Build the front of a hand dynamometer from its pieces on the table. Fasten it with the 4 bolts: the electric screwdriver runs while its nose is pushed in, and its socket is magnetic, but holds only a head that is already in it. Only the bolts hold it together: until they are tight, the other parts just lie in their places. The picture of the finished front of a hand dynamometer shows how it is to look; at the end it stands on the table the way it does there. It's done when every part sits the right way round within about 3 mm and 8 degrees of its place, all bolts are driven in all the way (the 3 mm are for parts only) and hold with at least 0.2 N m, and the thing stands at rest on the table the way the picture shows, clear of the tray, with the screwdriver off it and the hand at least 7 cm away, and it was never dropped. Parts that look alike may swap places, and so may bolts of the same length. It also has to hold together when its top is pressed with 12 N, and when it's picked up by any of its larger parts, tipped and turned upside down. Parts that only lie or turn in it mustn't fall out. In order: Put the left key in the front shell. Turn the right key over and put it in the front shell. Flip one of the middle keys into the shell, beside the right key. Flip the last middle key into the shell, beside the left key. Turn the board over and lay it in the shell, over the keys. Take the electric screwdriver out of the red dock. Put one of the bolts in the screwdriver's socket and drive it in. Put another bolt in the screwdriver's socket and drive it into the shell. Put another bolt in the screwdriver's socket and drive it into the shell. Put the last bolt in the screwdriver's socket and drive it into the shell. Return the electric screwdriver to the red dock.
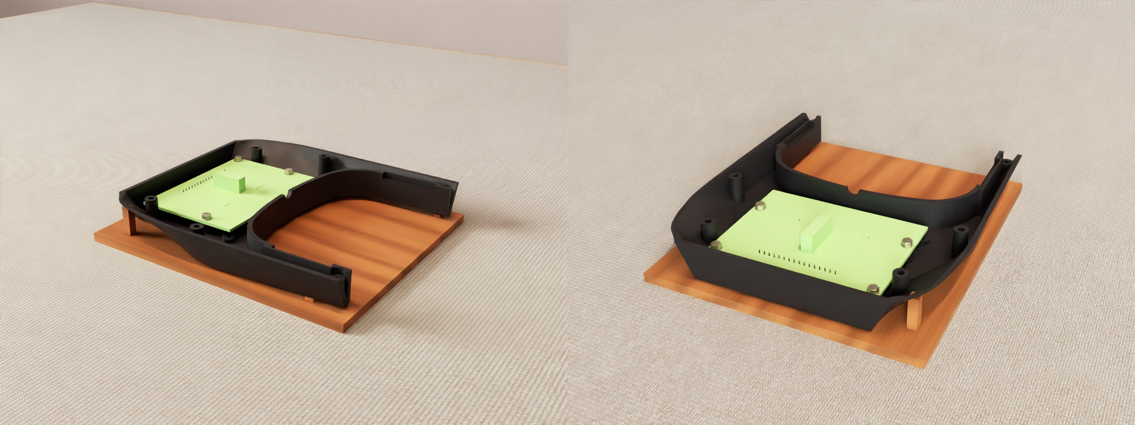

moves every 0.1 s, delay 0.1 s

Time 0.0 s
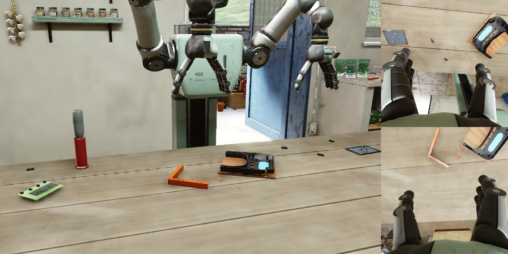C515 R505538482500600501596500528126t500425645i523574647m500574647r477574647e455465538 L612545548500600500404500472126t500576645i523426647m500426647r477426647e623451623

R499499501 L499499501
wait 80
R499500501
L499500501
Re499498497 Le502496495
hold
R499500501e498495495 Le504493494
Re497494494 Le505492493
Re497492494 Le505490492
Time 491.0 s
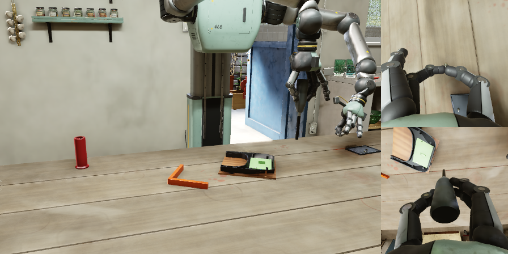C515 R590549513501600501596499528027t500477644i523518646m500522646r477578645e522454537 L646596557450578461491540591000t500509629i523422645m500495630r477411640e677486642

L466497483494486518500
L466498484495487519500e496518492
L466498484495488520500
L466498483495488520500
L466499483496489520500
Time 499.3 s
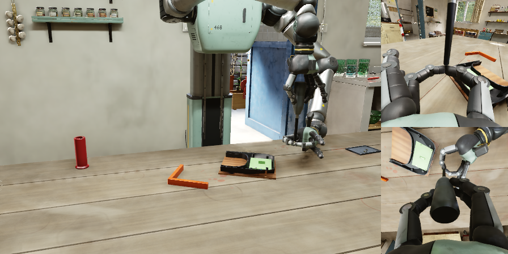C515 R589552516501600501596498528027t500477644i523518646m500522646r477578645e520455536 L588592517438500422422500562000t500509629i523409638m500495630r477409638e650533623

Lt500496498i500503502r500503502
R498500501 Lm500507495r500505503
Lt500495497m500508495r500505503
Li500503502m500509494r500506503
Lt500494496i500504502r500506503
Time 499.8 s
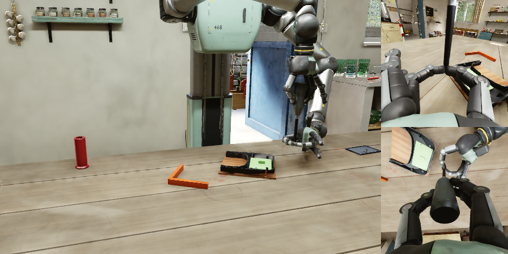C515 R589553516501600501596498528027t500477644i523518646m500522646r477578645e520456535 L588592517438500422422500562000t500509629i523412640m500495630r477414641e650533623

Li500505502m500510494r500506503
Li500504502
Li500505502r500503502
Li500505502r500502501
Lr500502501
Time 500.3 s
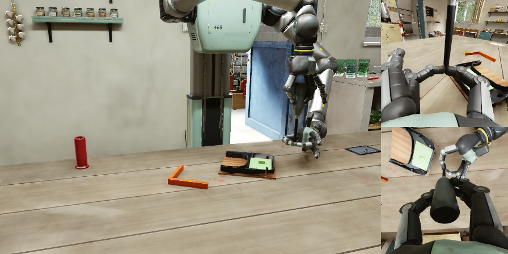C515 R589552516501600502596498528027t500477644i523518646m500522646r477578645e520456535 L588592517438500422422500562000t500509629i523419643m500496631r477421644e650533623

R499499501 Li500503501
R499498501500502500500
R499498501500507500500
R498499502500510500500
R497499502500511500500
R497499503500512500500
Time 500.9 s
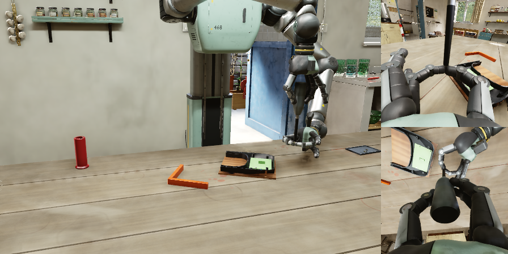C515 R589552516501600501598498520027t500477644i523518646m500522646r477578645e520456535 L588592517438500422422500562000t500509629i523422645m500495631r477422645e650533623

R496499502500512500500
R495498501500511500500
R496498500500511500500
R497499499500512499500
R499499499500512499500e502500501
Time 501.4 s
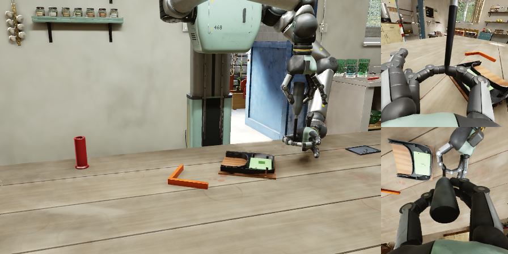C515 R588552516501600501600499500027t500477644i523518646m500522646r477578645e518458534 L588592517438500422422500562000t500509629i523422645m500496631r477422645e650533623

R499499500500511500500e505496503
R500498502500511500500
R500498503500512500500e503499502
R498499503500512500500
R497498503499511500500 L498499501
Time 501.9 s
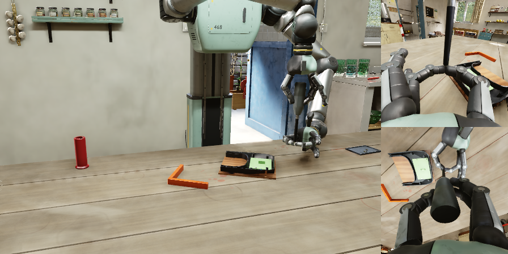C515 R588552516502600501597498476027t500477644i523518646m500522646r477578645e518457534 L588592517438500422422500562000t500509629i523422645m500496631r477422645e650533623

R496498502500511500500
R496499501500504499500
R499499500500487499500
R501498500500472500500
R502498500500466500500
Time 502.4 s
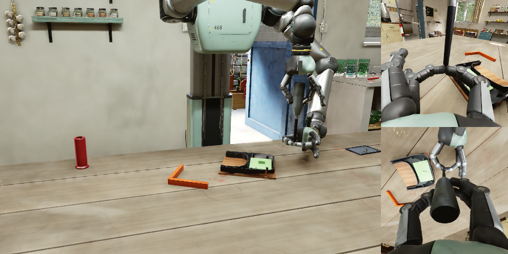C515 R587552516502600500594498466027t500477644i523518646m500522646r477578645e517458534 L588592517438500422422500562000t500509629i523422645m500496631r477422645e650533623

R502498501500466500500
R502498501500466499500
R501498501500466499500
R500498502500466500500
R501498503500466500500
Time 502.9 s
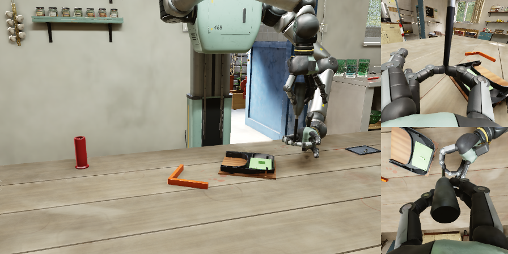C515 R589552516501600501594498534027t500477644i523518646m500522646r477578645e520454536 L588592517438500422422500562000t500509629i523422645m500496631r477422645e650533623

R502498503500466499500
R501498503500467500500
R500498503500467500500
R500498503500471500500
R499500502500484500500 Lt500495497m500509494
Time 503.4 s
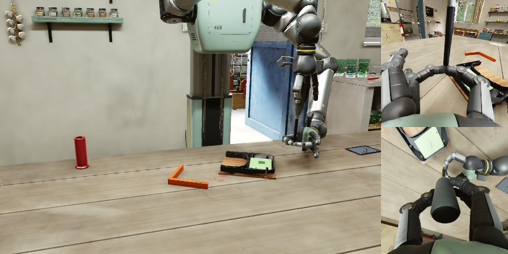C515 R590552517500600502556498583027t500477644i523518646m500522646r477578645e524450539 L588592517438500422422500562000t500509629i523422645m500496631r477422645e650533623

R499500501 Lm500509493
hold
hold
hold
hold
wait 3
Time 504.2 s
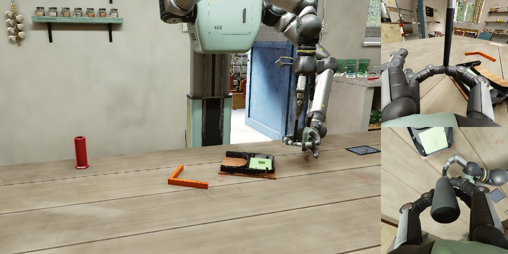C515 R591553517500600502544498590027t500477644i523518646m500522646r477578645e524449540 L588592517438500422422500562000t500509629i523422645m500496630r477422645e650533623

Lt500496497m500507495
Lt500497498m500505496
Lt500498499i500498500m500504497r500499499
Li500495498m500503498r500496498
Lt500499499i500493497r500493496
Li500492496m500502498r500491496
Li500492495r500491495
Lt500499500i500492495m500502499r500492495
Li500493496r500494496
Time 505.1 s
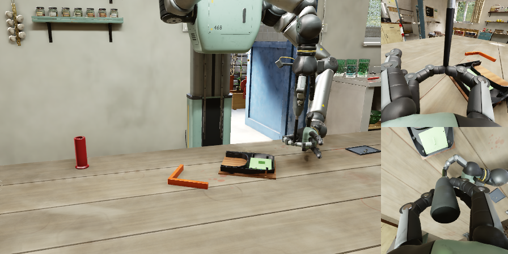C515 R591553517500600502544498590027t500477644i523518646m500522646r477578645e524449540 L588592517438500422422500562000t500509628i523412640m500495630r477412640e650533623

Li500494497m500502499r500495497
R498497501 Li500496498r500496497
R499495501 Li500497498r500497498
R499493501 Li500496497
R499491501 Lr500498499
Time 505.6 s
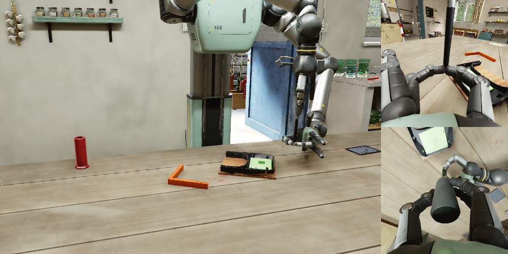C515 R591552517500600502544498590027t500477644i523518646m500522646r477578645e524449540 L588592517438500422422500562000t500509629i523404635m500495631r477405635e650533623

R498490501
R498490501 L499499501
R498492502 Li500499499m500501500
Lr500500499
Li500499499
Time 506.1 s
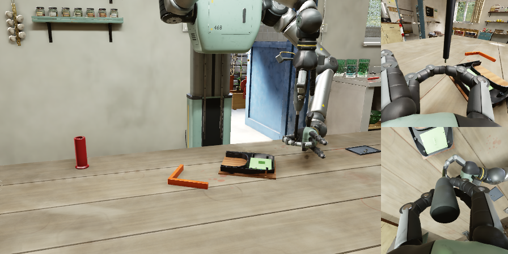C515 R591549517500600502544498590027t500477644i523518646m500522646r477578645e524447540 L588592517438500422422500562000t500509629i523402633m500496630r477404635e650533623

Lr500499499
R498498501
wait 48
Li500497497
R498499501500499500500 L501499503i500496497m500499500r500499500
R497500502500497500500 L504499507t500503500m500495500r500497498
